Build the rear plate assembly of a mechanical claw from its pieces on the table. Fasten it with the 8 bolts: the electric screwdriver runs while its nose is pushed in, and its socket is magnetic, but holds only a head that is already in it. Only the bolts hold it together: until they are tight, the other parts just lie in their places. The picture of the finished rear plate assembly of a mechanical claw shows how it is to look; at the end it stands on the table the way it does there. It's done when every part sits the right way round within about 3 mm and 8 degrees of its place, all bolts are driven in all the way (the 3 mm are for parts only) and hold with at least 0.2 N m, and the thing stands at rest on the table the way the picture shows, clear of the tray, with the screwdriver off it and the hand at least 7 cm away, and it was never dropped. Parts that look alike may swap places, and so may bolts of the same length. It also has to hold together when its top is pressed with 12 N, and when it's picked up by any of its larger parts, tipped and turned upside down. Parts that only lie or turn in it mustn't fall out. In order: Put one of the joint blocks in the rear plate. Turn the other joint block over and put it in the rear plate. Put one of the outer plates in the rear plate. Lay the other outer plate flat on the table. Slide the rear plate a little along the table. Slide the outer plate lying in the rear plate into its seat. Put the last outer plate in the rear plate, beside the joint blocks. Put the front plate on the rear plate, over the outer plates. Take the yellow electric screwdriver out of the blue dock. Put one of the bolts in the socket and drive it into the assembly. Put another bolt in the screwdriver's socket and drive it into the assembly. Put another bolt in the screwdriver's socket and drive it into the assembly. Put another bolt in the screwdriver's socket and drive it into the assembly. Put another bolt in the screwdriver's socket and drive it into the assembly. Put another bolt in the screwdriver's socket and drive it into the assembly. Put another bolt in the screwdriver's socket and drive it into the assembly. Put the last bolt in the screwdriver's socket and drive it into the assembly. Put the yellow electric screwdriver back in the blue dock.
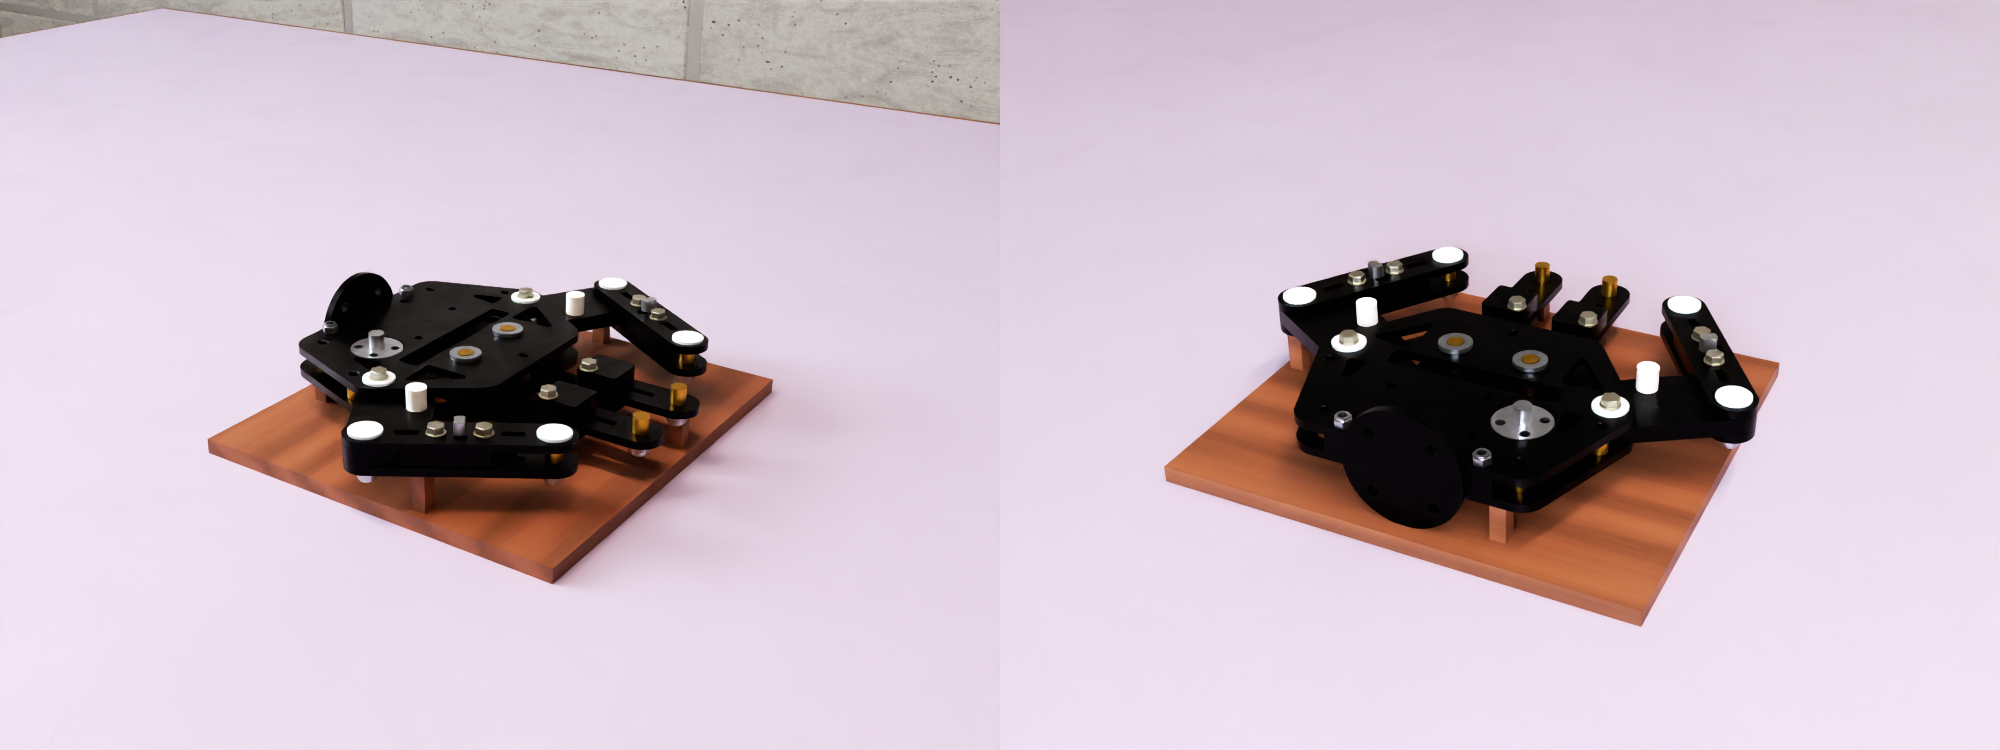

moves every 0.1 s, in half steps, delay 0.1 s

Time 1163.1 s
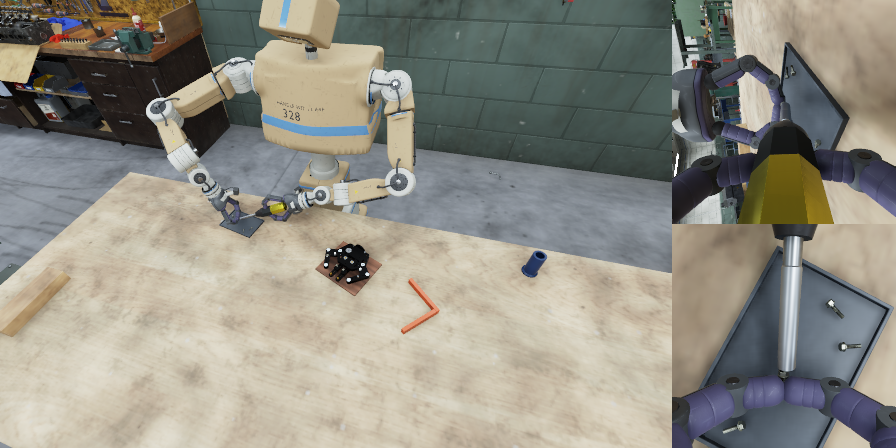C547 R396722466536593499497500400000t500493629i500506630e347635510 L425711464406534503534594499028t500523630i500479630e545672455

L497498502
L497498502
L496498501
R506496501 L496498501
L494500502i500523488
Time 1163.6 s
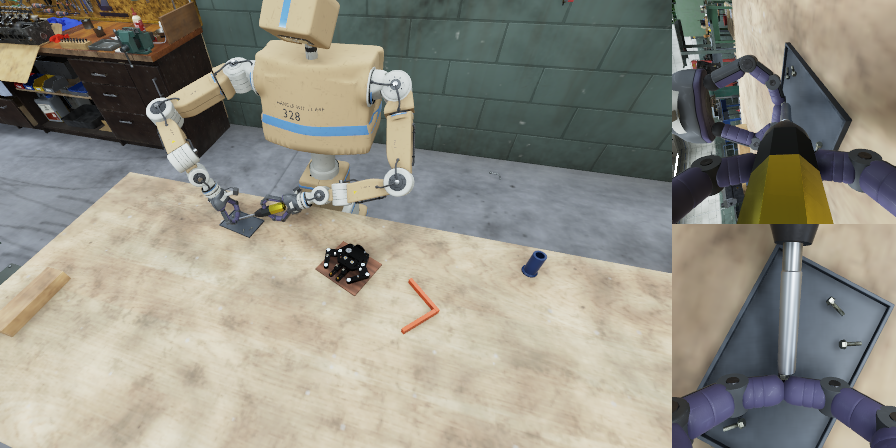C547 R396722466536593499497500400000t500493629i500506630e347635511 L424711464406534503534594499028t500524630i500479630e544673455

L494500502
L492500503e486496498
L492498503
Ri500494495 L492498503
hold
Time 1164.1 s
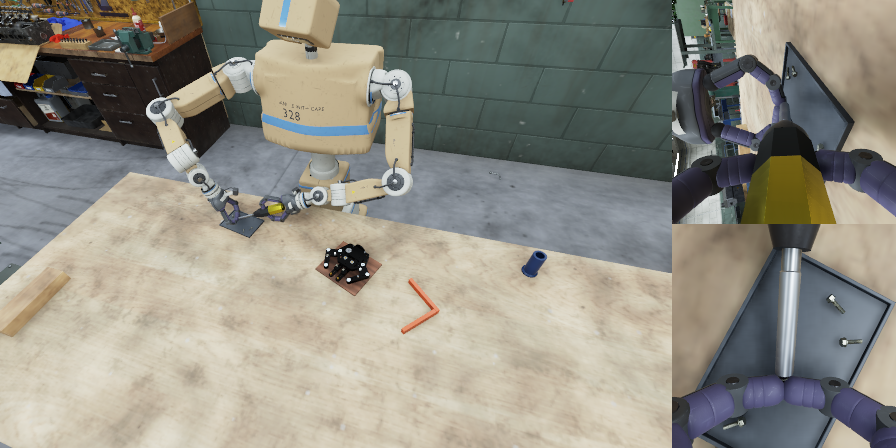C547 R396722466536593499496500400000t500492630i500506629e347635511 L422712464406534503534594499028t500524630i500479629e542672455

Rt500504498i500494496
Ri500494497
Rt500503498i500498500 L501496502
Rt500503498i500497499 L504496502
R508496501t500504498i500496498 L504496502
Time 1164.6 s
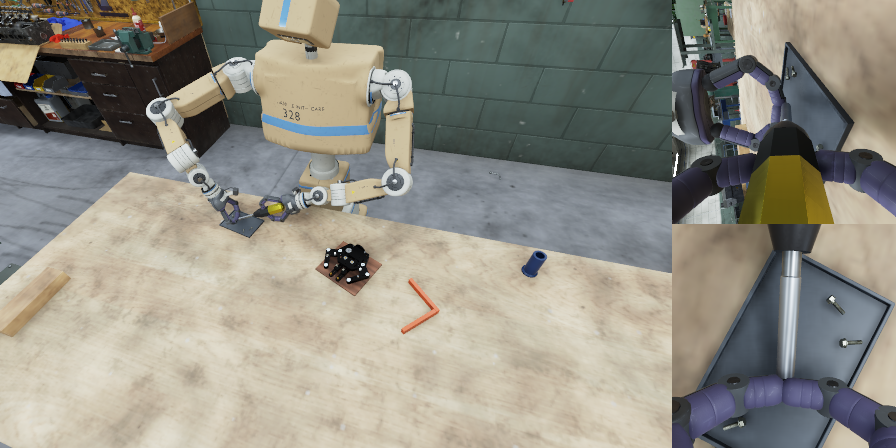C547 R396722466536593499496500400000t500493629i500505629e347635511 L423712464406534503534594499028t500524629i500479630e542672455

Ri500495498 L504494502
L504494502
R501496502
Rt500504498 L501498502
R501498502
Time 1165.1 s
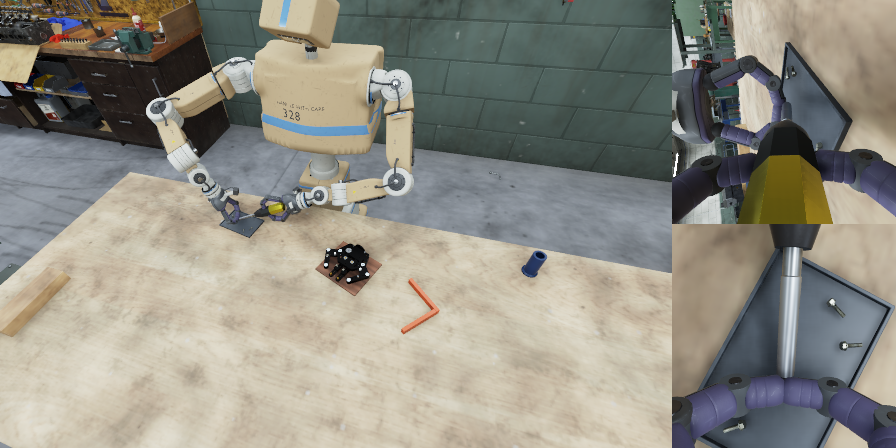C547 R396722466536593499497500400000t500494629i500505629e347635511 L423711464406534503534594499028t500524630i500479630e543672455

hold
Ri500494497
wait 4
Ri500495497
Rt500503499i500496498
Rt500502499i500497498
Ri500497499
hold
R501498502i500498499
R498498501t500501499
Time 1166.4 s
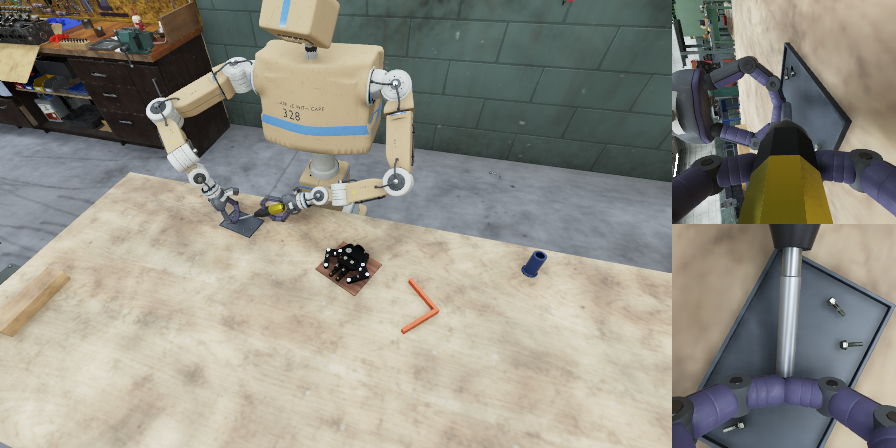C547 R396722466536593499497500400000t500494630i500505630e347635511 L423712464406534503534594499028t500524630i500479630e543672455

R494500502
R491502502
R490504503
R488502504
R485502504
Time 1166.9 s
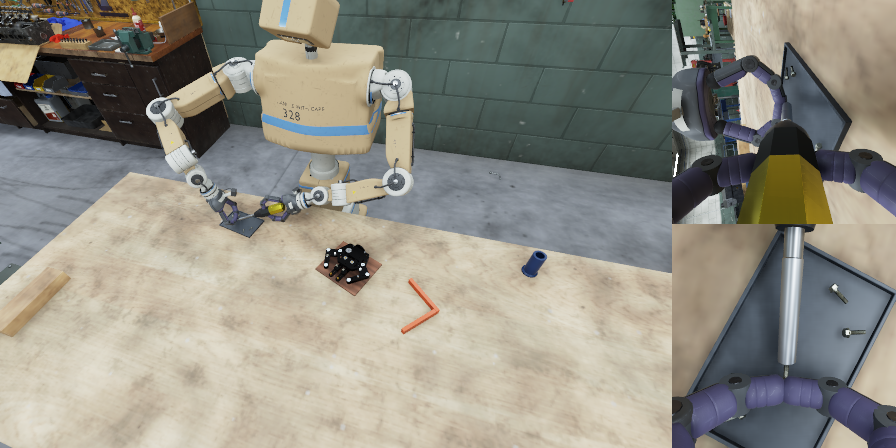C547 R393724467536593499497500400000t500494630i500505630e346635512 L423712464406534503534594499028t500524630i500479630e543672455

R487502502
hold
hold
R501496502
hold
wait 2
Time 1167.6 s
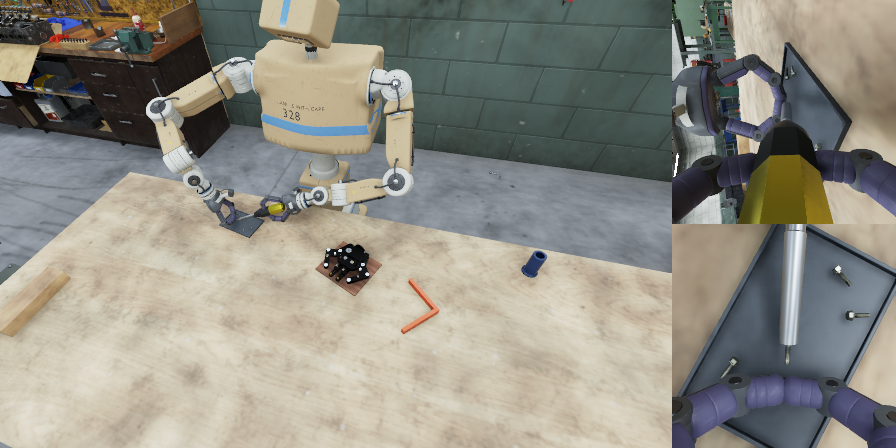C547 R391724467536593499497500400000t500494630i500505630e346635513 L423712464406534503534594499028t500524630i500479630e543672455

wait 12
Li500523487
hold
hold
hold
hold
hold
hold
hold
hold
hold
hold
hold
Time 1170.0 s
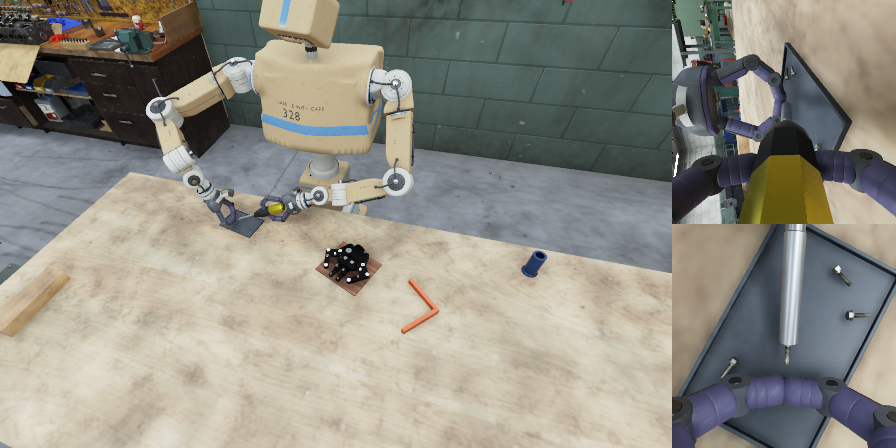C547 R391724467536593499497500400000t500494630i500505630e346635512 L423712464406534503534594499028t500524630i500479630e543672455

hold
hold
hold
hold
hold
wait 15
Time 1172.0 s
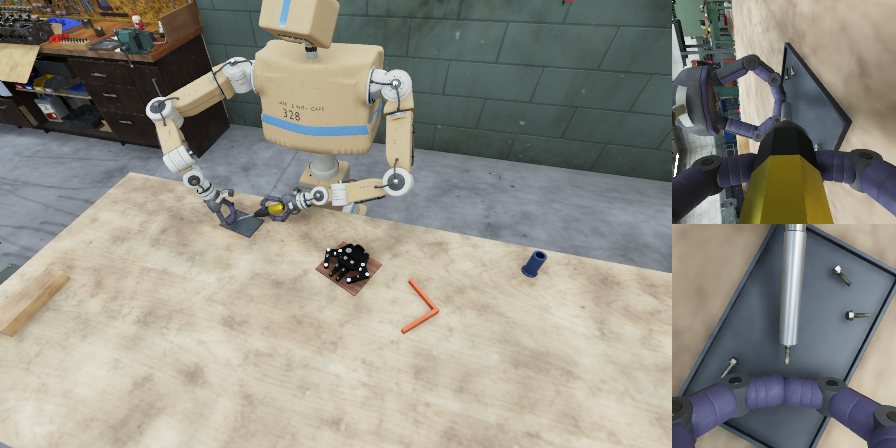C547 R391724467536593499497500400000t500494630i500505630e346635512 L423712464406534503534594499028t500524630i500479630e543672455

hold
hold
hold
hold
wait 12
Rt500500499i500500499 L513486500
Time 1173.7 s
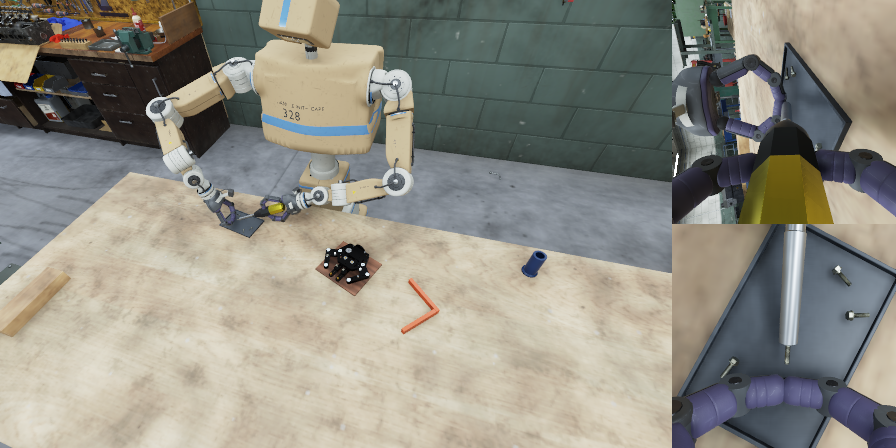C547 R391724467536593499497500400000t500494630i500505630e346635512 L423712464406534503534594499028t500524630i500479630e543672455

Rt500497500i500503500 L529472498t500483491
R506488498497492502500t500495500i500506501 L545458494499500496500
R508478494494480505500t500495500i500506501 L555448486500500490500
R513480490487462510500 L560446473500500483500
R518490487481440514500 L563448460498500474500
